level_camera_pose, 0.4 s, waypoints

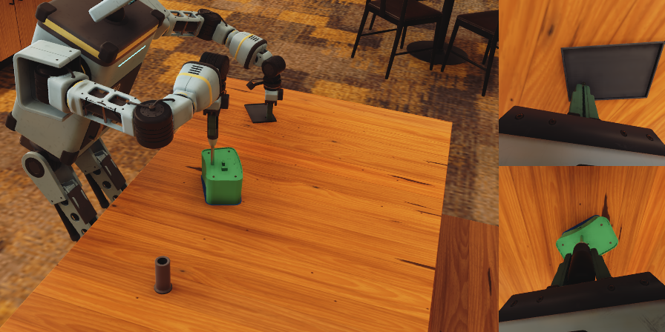R -56 935 1624, 1 100 1, 9 -1 100, 34. L 145 1148 2113, 0 100 0, 5 0 100, 2. Base. Camera 1923, 3 55 84, 100 -6 0
R486734656501600501509499600034 L536787778500600500505500600002 B500500500

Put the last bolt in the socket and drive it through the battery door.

R486736655501600499509501600000 L536786778500600500504500600000
